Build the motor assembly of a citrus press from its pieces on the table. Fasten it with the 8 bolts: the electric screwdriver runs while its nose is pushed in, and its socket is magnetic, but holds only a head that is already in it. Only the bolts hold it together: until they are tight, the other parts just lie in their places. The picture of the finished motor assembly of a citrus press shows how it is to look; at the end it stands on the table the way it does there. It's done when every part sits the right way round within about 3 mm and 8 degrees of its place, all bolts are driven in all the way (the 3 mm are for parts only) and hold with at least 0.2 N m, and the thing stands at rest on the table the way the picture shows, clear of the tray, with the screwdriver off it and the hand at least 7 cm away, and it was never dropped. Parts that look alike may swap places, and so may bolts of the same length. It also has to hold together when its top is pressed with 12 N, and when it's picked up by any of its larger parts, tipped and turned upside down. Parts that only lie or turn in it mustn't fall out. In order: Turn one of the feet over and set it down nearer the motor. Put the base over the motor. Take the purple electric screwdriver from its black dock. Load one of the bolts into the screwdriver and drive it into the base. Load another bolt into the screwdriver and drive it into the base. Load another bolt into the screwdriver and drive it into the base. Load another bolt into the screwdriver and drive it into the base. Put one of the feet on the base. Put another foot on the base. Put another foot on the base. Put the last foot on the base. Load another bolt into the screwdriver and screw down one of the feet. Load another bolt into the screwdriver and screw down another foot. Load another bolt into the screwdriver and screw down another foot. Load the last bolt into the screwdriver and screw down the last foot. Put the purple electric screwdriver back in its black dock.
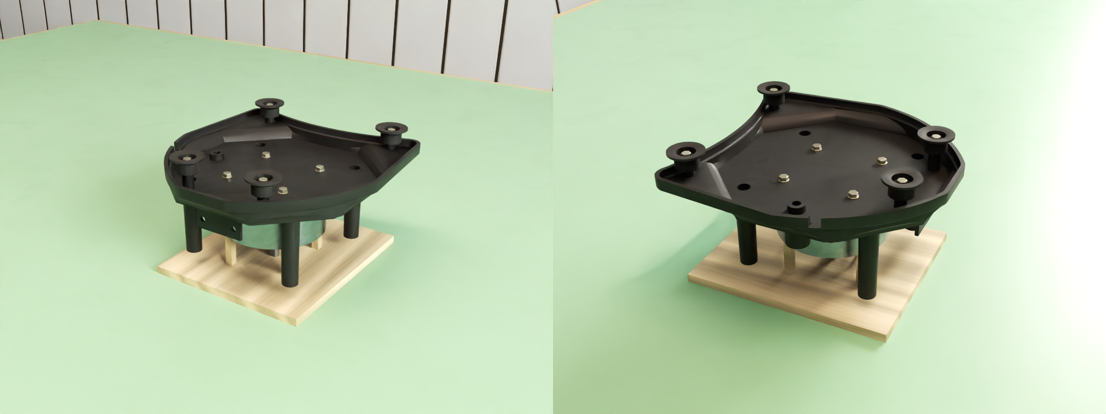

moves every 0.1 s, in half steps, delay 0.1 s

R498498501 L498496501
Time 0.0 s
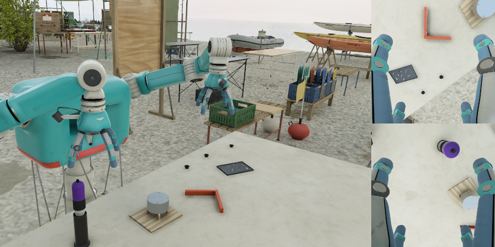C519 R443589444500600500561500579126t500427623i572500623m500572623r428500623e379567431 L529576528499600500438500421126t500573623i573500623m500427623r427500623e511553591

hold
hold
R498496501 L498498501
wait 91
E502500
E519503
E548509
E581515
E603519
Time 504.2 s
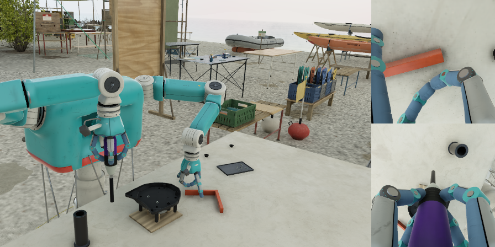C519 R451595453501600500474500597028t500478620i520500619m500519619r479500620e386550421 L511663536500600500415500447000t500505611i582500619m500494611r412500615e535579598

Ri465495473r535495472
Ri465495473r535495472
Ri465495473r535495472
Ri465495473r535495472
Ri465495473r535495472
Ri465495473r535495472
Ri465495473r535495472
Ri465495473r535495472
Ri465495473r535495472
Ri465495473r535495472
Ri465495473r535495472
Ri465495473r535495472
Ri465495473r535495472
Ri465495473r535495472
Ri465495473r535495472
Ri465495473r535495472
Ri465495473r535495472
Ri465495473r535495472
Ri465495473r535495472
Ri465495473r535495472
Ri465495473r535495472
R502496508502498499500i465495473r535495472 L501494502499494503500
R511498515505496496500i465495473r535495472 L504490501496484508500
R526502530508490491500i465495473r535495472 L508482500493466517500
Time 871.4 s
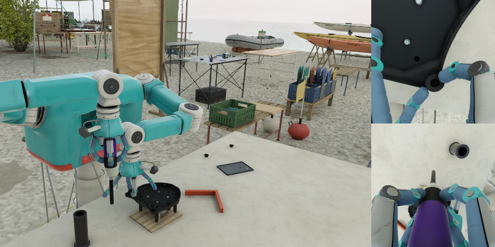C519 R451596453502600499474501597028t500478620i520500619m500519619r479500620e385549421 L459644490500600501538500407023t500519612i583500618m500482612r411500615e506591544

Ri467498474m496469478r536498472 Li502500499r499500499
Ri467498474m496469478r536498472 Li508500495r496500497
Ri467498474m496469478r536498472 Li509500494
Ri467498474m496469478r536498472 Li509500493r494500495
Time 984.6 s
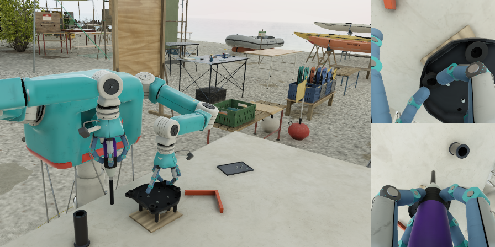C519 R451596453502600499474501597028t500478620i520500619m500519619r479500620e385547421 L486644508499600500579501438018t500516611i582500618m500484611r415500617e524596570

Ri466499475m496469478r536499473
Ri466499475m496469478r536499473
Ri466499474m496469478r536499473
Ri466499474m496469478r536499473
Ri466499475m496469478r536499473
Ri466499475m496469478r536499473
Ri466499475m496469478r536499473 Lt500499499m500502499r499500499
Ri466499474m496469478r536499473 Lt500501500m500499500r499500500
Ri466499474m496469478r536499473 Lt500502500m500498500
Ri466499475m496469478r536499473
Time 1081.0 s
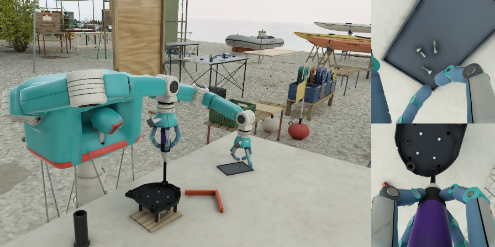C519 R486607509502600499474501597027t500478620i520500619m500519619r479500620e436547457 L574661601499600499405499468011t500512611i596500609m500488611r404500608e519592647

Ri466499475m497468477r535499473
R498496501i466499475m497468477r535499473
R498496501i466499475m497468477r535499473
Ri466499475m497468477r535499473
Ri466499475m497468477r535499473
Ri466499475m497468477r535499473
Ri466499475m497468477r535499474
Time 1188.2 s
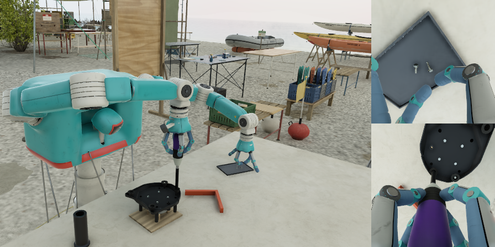C519 R497608498502600499474502596027t500478620i520500619m500519619r479500619e437549457 L574661589499600500584500554011t500512612i596500608m500488611r408500612e524590639

Ri466497474m498469477r535497473
Ri466497474m498469477r535497473
Ri466497474m498469477r535497473
Ri466497474m498469478r535497473
Ri466497474m498469478r535497473
Ri466497474m498469477r535497473
Ri466497474m498469477r535497473
Ri466497474m498469477r535497473
R498500501i466497474m498469478r535497473
R498502501i466497474m498469478r535497473
R498504501i466497474m498469477r535497473
Ri466497474m498469477r535497473
R499504503i466497474m498469477r535497473
R499504503i466497474m498469478r535497473
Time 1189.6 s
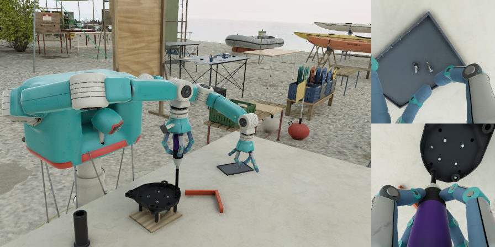C519 R497608498502600499474502596027t500478620i520500619m500519619r479500619e437549457 L574661589499600500584500554011t500512612i596500608m500488611r408500612e524590639

R498504501i466497474m498469478r535497473
Ri466497475m498469478r535497473
R498506501i466497475m498469478r535497473
Ri466497475m498469478r535497473
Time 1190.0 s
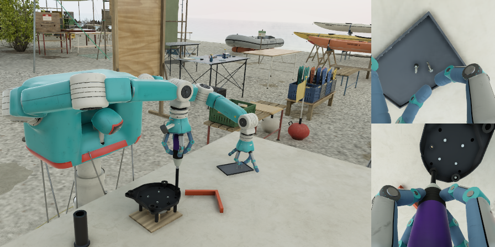C519 R497608498502600499474502596027t500478620i520500619m500519619r479500619e437549457 L574661589499600500584500554011t500512612i596500608m500488611r408500612e524590639

Ri466497475m498469478r535497473
Ri466497475m498469478r535497473
Ri466497475m498469478r535497473
R498506501i466497475m498469478r535497473
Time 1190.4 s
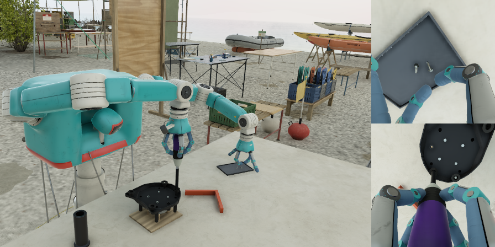C519 R497609498502600499474502597027t500478620i520500619m500519619r479500619e437549457 L574661589499600500584500554011t500512612i596500608m500488611r408500612e524590639

Ri466497475m498469478r535497473
Ri466497475m498469478r535497473
Ri466497475m497469478r535497473
Ri466497475m497469478r535497473
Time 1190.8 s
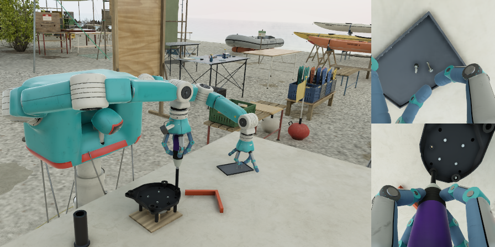C519 R497609498502600499474502596027t500478620i520500619m500519619r479500619e437550457 L574661589499600500584500554011t500512612i596500608m500488611r408500612e524590639

Ri466497475m497469478r535497473
R498506501i466497475m497469478r535497473
Ri466497475m497469478r535497473
Ri466497475m497469478r535497473
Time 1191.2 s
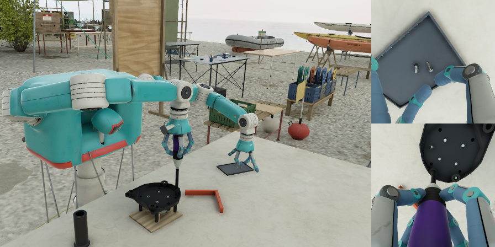C519 R497609498502600499474502597027t500478620i520500619m500519619r479500619e437550457 L574661589499600500584500554011t500512612i596500608m500488611r408500612e524590639

Ri466497475m497469478r535497473
Ri466497475m497469478r535497473
Ri466497475m497469478r535497473
Ri466497475m497469478r535497473
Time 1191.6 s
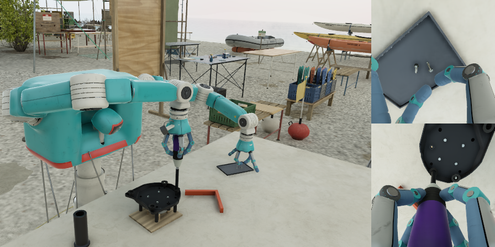C519 R497609498502600499474502597027t500478620i520500619m500519619r479500619e437550457 L574661589499600500584500554011t500512612i596500608m500488611r408500612e524590639

R498506501i466497475m497469478r535497473
Ri466497475m497469478r535497473
Ri466497475m497469478r535497473
Ri466497475m497469478r535497473
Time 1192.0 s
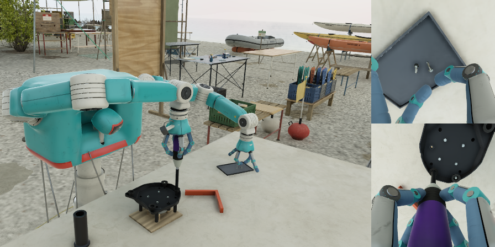C519 R497609498502600499474502597027t500478620i520500619m500519619r479500619e437550457 L574661589500600500584500554011t500512612i596500608m500488611r408500612e524590639

Ri466497475m497469478r535497473
Ri466497475m497469478r535497473
R498506501i466497475m497469478r535497473
Ri466497475m497469478r535497473
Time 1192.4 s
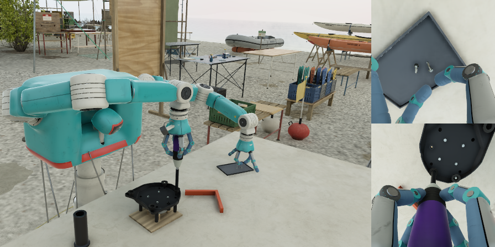C519 R497609498502600499474502597027t500478620i520500619m500519619r479500619e437550457 L574661589499600500584500554011t500512612i596500608m500488611r408500612e524590639

Ri466497475m497469478r535497473
Ri466497475m497469478r535497473
Ri466497475m497469478r535497473
Ri466497475m497469478r535497473
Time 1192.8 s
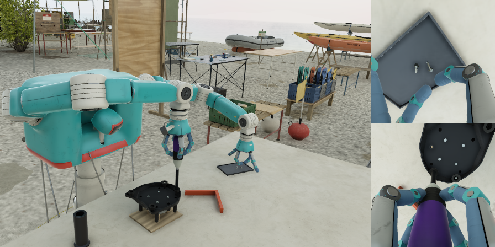C519 R497610498502600499474502597027t500478620i520500619m500519619r479500619e437550457 L574661589499600500584500554011t500512612i596500608m500488611r408500612e524590639

Ri466497475m497469478r535497473
Ri466497475m497469478r535497473
R498506501i466497475m497469478r535497473
Ri466497475m497469478r535497473
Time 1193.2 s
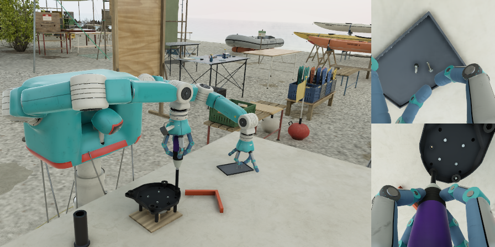C519 R497610498502600499474502597027t500478620i520500619m500519619r479500619e437550457 L574661589499600500584500554011t500512612i596500608m500488611r408500612e524590639

Ri466497475m497469478r535497473
Ri466497475m497469478r535497473
Ri466497475m497469478r535497473
Ri466497475m497469478r535497473
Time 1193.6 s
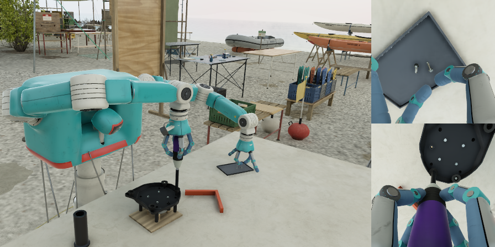C519 R497610498502600499473502596028t500478620i520500619m500519619r479500619e437550457 L574661589499600500584500554011t500512612i596500608m500488611r408500612e524590639

Ri466497475m497469478r535497473
Ri466497475m497469478r535497473
R498506501i466497475m497469478r535497473
Ri466497475m497469478r535497473
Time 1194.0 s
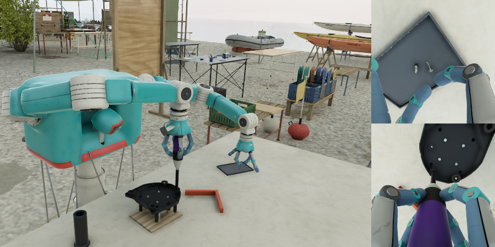C519 R497610498502600499474502596028t500478620i520500619m500519619r479500619e437550457 L574661589499600500584500554011t500512612i596500608m500488611r408500612e524590639

Ri466497475m497469478r535497473
R498504501i466497475m497469478r535497473
Ri466497475m497469478r535497473
Ri466497475m497469478r535497473
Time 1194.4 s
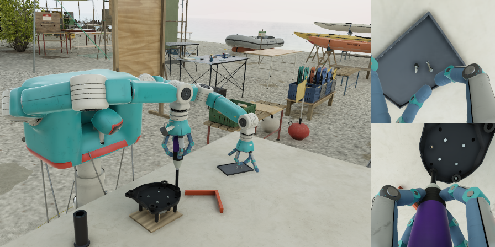C519 R497610498502600499474502597028t500478620i520500619m500519619r479500619e437550457 L574661589499600500584500554011t500512612i596500608m500488611r408500612e524590639

Ri466497475m497469478r535497473
Ri466497475m497469478r535497473
Ri466497475m497469478r535497473
R498506501i466497475m497469478r535497473
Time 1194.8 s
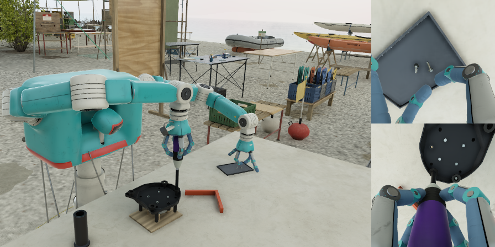C519 R497610498502600499474502597028t500478620i520500619m500519619r479500619e437550457 L574661589499600500584500554011t500512612i596500608m500488611r408500612e524590639

Ri466497475m497469478r535497473
Ri466497475m497469478r535497473
Ri466497475m497469478r535497473
Ri466497475m497469478r535497473
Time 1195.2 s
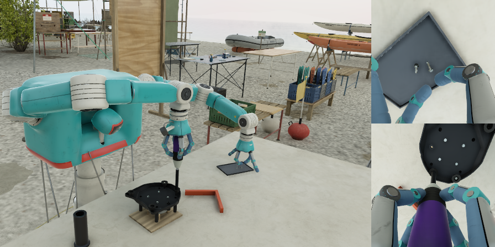C519 R497610498502600499474502597028t500478620i520500619m500519619r479500619e437550457 L574661589500600500584500554011t500512612i596500608m500488611r408500612e524590639

Ri466497475m497469478r535497473
Ri466497475m497469478r535497473
Ri466497475m497469478r535497473
Ri466497475m497469478r535497473
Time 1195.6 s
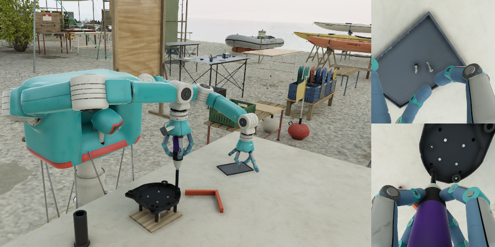C519 R497610498502600499474502597028t500478620i520500619m500519619r479500619e437550457 L574661589500600500584500554011t500512612i596500608m500488611r408500612e524590639

Ri466497475m497469478r535497473
Ri466497475m497469478r535497473
Ri466497475m497469478r535497473
Ri466497475m497469478r535497473
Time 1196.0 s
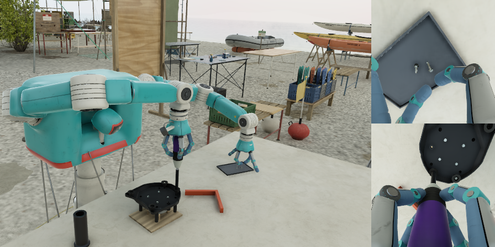C519 R497610498502600499474502597028t500478620i520500619m500519619r479500619e437550457 L574661589500600500584500554011t500512612i596500608m500488611r408500612e524590639

Ri466497475m497469478r535497473
Ri466497475m497469478r535497473
Ri466497475m497469478r535497473
Ri466497475m497469478r535497473
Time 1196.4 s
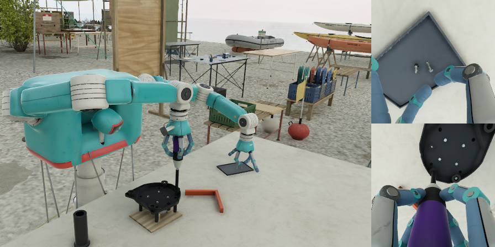C519 R497610498502600499474502597028t500478620i520500619m500519619r479500619e437550457 L574661589500600500584500554011t500512612i596500608m500488611r408500612e524590639

Ri466497475m497469478r535497473
Ri466497475m497469478r535497473
Ri466497475m497469478r535497473
Ri466497475m497469478r535497473
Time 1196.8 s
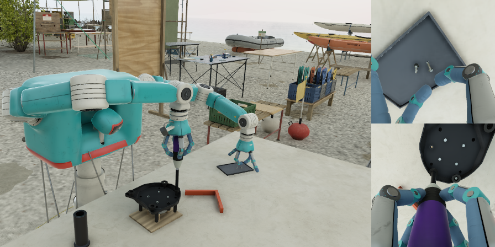C519 R497610498502600499474502597028t500478620i520500619m500519619r479500619e437550457 L574661589500600500584500554011t500512612i596500608m500488611r408500612e524590639

Ri466497475m497469478r535497473
Ri466497475m497469478r535497473
Ri466497475m497469478r535497473
Ri466497475m497469478r535497473
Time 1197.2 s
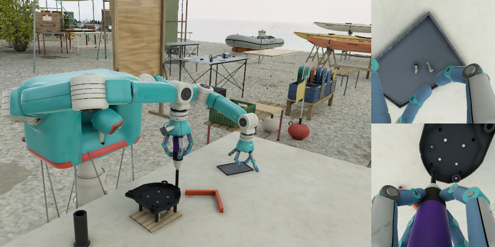C519 R497610498502600499474502597028t500478620i520500619m500519619r479500619e437550457 L574661589500600500584500554011t500512612i596500608m500488611r408500612e524590639

Ri467497475m497469478r535497473
Ri467497475m497469478r535497473
Ri466497475m497469478r535497473
Ri467497475m497469478r535497473
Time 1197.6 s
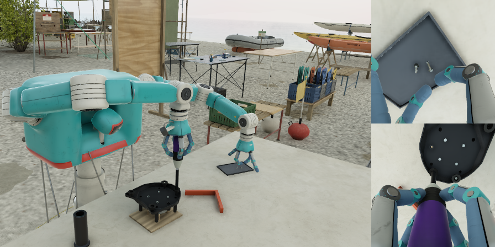C519 R497610498502600499474502597028t500478620i520500619m500519619r479500619e437550457 L574661589499600500584500554011t500512612i596500608m500488611r408500612e524590639

Ri467497475m497469478r535497473
Ri467497475m497469478r535497473
Ri467497475m497469478r535497473
Ri467497475m497469478r535497473
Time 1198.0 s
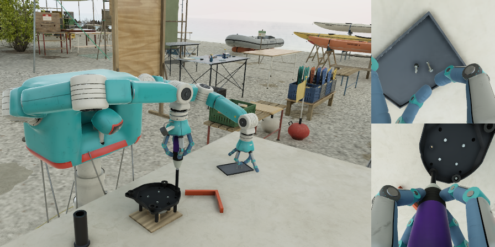C519 R497610498502600499474502597028t500478620i520500619m500519619r479500619e437550457 L574661589500600500584500554011t500512612i596500608m500488611r408500612e524590639

Ri467497475m497469478r535497473
Ri467497475m497469478r535497473
Ri467497475m497469478r535497473
Ri467497475m497469478r535497473
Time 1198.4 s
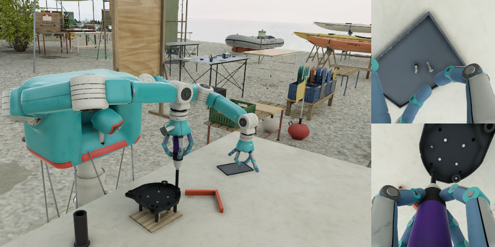C519 R497610498502600499474502597028t500478620i520500619m500519619r479500619e437550457 L574661589500600500584500554011t500512612i596500608m500488611r408500612e524590639

Ri467497475m497469478r535497473
Ri467497475m497469478r535497473
Ri467497475m497469478r535497473
Ri467497475m497469478r535497473
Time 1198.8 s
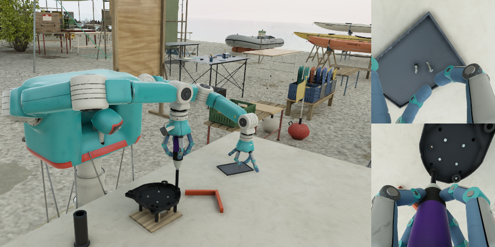C519 R497610498502600499474502597028t500478620i520500619m500519619r479500619e437550457 L574661589500600500584500554011t500512612i596500608m500488611r408500612e524590639

Ri467497475m497469478r535497473
Ri467497475m497469478r535497473
Ri467497475m497469478r536497473
Ri467497475m497469478r536497473
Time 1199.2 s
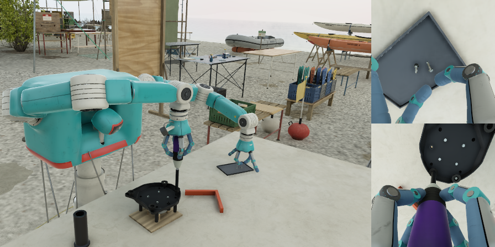C519 R497610498502600499474502597028t500478620i520500619m500519619r479500619e437550457 L574661589500600500584500554011t500512612i596500608m500488611r408500612e524590639

Ri467497476m497469478r535497473
Ri467497476m497469478r535497473
Ri467497475m497469478r536497473
Ri467497475m497469478r536497473
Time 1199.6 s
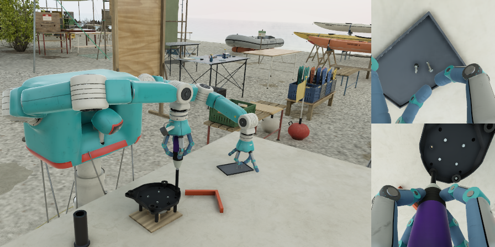C519 R497610498502600499474502597028t500478620i520500619m500519619r479500619e437550457 L574661589500600500584500554011t500512612i596500608m500488611r408500612e524590639

Ri467497476m497469478r536497473
Ri467497476m497469478r536497473
Ri467497476m497469478r536497473
Ri467497476m497469478r536497473
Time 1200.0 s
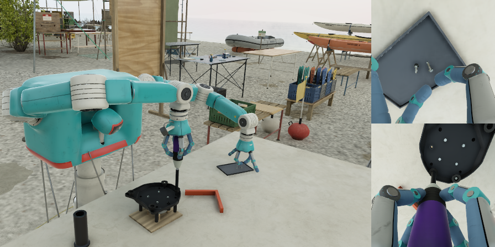C519 R497610498502600499474502597028t500478620i520500619m500519619r479500619e437550457 L574661589500600500584500554011t500512612i596500608m500488611r408500612e524590639

Ri467497476m497469478r536497473
Ri467497476m497469478r536497473
Ri467497476m497469478r536497473
Ri467497476m497469478r536497473
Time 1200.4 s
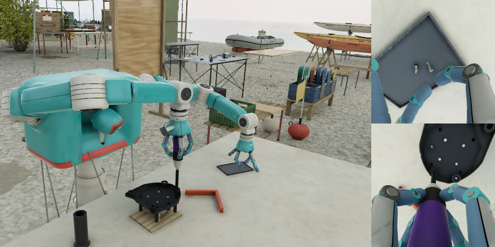C519 R497610498502600499474502597028t500478620i520500619m500519619r479500619e437550457 L574661589500600500584500554011t500512612i596500608m500488611r408500612e524590639

Ri467497476m497469478r536497473
Ri467497476m497469478r536497473
Ri467497476m497469478r536497473
Ri467497476m497469478r536497473
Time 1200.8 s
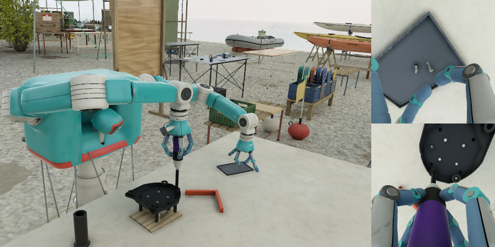C519 R497610498502600499474502597028t500478620i520500619m500519619r479500619e437550457 L574661589500600500584500554011t500512612i596500608m500488611r408500612e524590639

Ri467497476m497469478r536497473
Ri467497476m497469478r536497473
Ri467497476m497469478r536497473
Ri467497476m497469478r536497473
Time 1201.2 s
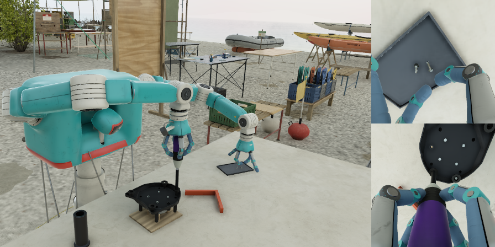C519 R497610498502600499474502597028t500478620i520500619m500519619r479500619e437550457 L574661589500600500584500554011t500512612i596500608m500488611r408500612e524590639

Ri467497476m497469478r536497473
Ri467497476m497469478r536497473
Ri467497476m497469478r536497473
Ri467497476m497469478r536497473
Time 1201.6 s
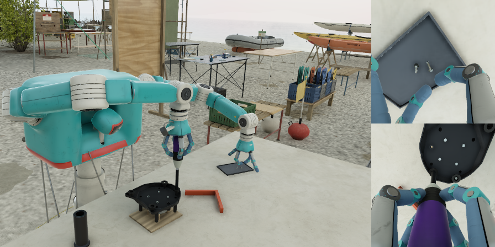C519 R497610498502600499474502597028t500478620i520500619m500519619r479500619e437550457 L574661589500600500584500554011t500512612i596500608m500488611r408500612e524590639

Ri467497476m497469478r536497473
Ri467497476m497469478r536497473
Ri467497476m497469478r536497473
Ri467497476m497469478r536497473
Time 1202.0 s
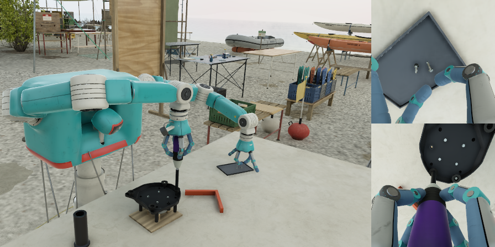C519 R497610498502600499474502597028t500478620i520500619m500519619r479500619e437550457 L574661589500600500584500554011t500512612i596500608m500488611r408500612e524590639

Ri467497476m497469478r536497473
Ri467497476m497469478r536497473
Ri467497476m497469478r536497473
Ri467497476m497469478r536497473
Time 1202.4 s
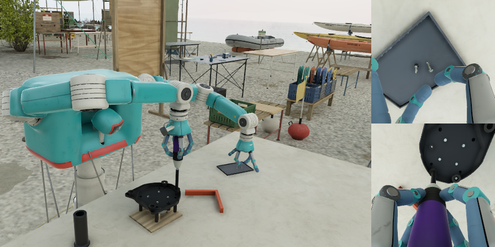C519 R497610498502600499474502597028t500478620i520500619m500519619r479500619e437550457 L574661589500600500584500554011t500512612i596500608m500488611r408500612e524590639

Ri467497476m497469478r536497473
Ri467497476m497469478r536497473
Ri467497476m497469478r536497473
Ri467497476m497469478r536497473
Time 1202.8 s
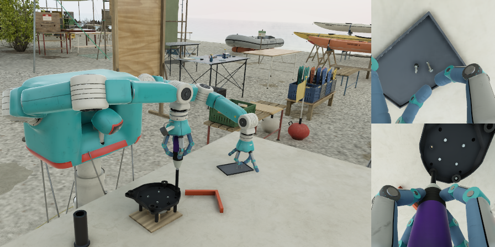C519 R497610498502600499474502597028t500478620i520500619m500519619r479500619e437550457 L574661589499600500584500554011t500512612i596500608m500488611r408500612e524590639

Ri467497476m497469478r536497473
Ri467497476m497469478r536497473
Ri467497476m497469478r536497473
Ri467497476m497469478r536497473
